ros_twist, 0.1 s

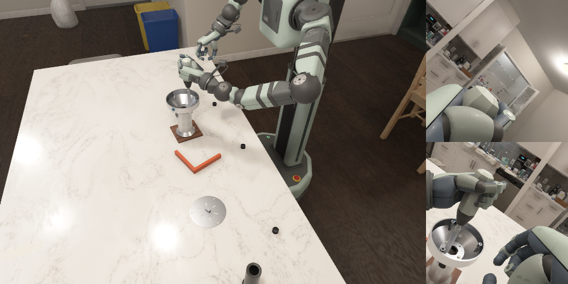R 425 57 1035, 17 32 -93, 99 -4 16, 6, tips 15 26 90, 15 53 91, 5 37 62, -8 34 55. L 524 92 1085, 3 -98 21, -99 -6 -14, 0, tips 31 -51 87, 17 -30 65, 5 -27 62, -7 -24 58. Base. Camera 732 1052 1613, -23 -68 -70, -95 32 -1

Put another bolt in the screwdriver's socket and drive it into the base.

right_twist: {linear: {x: 0.000, y: 0.000, z: 0.000}, angular: {x: 0.00, y: 0.00, z: 0.00}}
right_gripper: {position: 0.006}
right_thumb: {thumb_x: 0.000, thumb_y: 0.000, thumb_z: 0.000}
right_index: {index_x: 0.000, index_y: 0.000, index_z: 0.000}
right_middle: {middle_x: 0.000, middle_y: 0.000, middle_z: 0.000}
right_ring: {ring_x: 0.000, ring_y: 0.000, ring_z: 0.000}
left_twist: {linear: {x: -0.004, y: 0.005, z: -0.009}, angular: {x: 0.00, y: 0.00, z: 0.00}}
left_gripper: {position: 0.000}
left_thumb: {thumb_x: 0.000, thumb_y: 0.000, thumb_z: 0.000}
left_index: {index_x: 0.000, index_y: 0.000, index_z: 0.000}
left_middle: {middle_x: 0.000, middle_y: 0.000, middle_z: 0.000}
left_ring: {ring_x: 0.000, ring_y: 0.000, ring_z: 0.000}
cmd_vel: {linear: {x: 0.000, y: 0.000}, angular: {z: 0.00}}
